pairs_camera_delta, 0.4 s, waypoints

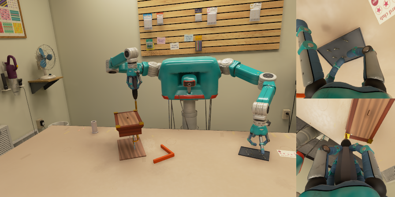R -87 -71 1336, 7 95 29, -94 -4 35, 25, tips 0 -19 122, 20 0 122, 0 19 123, -18 0 122. L 601 259 1147, 7 96 26, 97 -1 -24, 12, tips 0 13 111, 96 0 109, 0 -12 111, -96 0 109. Base. Camera 643, -7 -96 -27

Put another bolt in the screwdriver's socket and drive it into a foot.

R: position x=+0 y=+5 z=+2 rotation rx=+0.1 ry=+0.0 rz=+0.0 grip=-15 thumb thumb_x=+1 thumb_y=+25 thumb_z=-15 index index_x=-34 index_y=-3 index_z=-24 middle middle_x=+6 middle_y=-34 middle_z=-24 ring ring_x=+30 ring_y=-3 ring_z=-21 | L: position x=+0 y=+0 z=+0 grip=+1 thumb thumb_x=+0 thumb_y=+0 thumb_z=+0 index index_x=+0 index_y=+0 index_z=+0 middle middle_x=+0 middle_y=+0 middle_z=+0 ring ring_x=+0 ring_y=+0 ring_z=+0 | base forward=+0 left=+0 turn_left=+0.0
